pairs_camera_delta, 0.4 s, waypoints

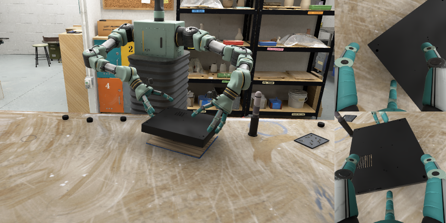R -44 -10 1361, 65 74 -16, -76 61 -24, 140, tips 0 -82 147, 71 41 147, -61 33 151. L 179 60 1213, -55 82 16, -69 -56 46, 141, tips 0 82 147, 71 -41 147, -66 -27 150. Base. Camera 641, 1 -93 -38

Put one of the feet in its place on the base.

R: position x=-9 y=-2 z=+4 rotation rx=-0.1 ry=+0.1 rz=-0.2 grip=+2 thumb thumb_x=+0 thumb_y=+0 thumb_z=+0 index index_x=+0 index_y=+0 index_z=+0 middle middle_x=-9 middle_y=+7 middle_z=-4 | L: position x=+8 y=+1 z=-5 rotation rx=-0.1 ry=-0.2 rz=+0.1 grip=+1 thumb thumb_x=+0 thumb_y=+0 thumb_z=+0 middle middle_x=-5 middle_y=-14 middle_z=-3 | base forward=+0 left=+0 turn_left=+0.0
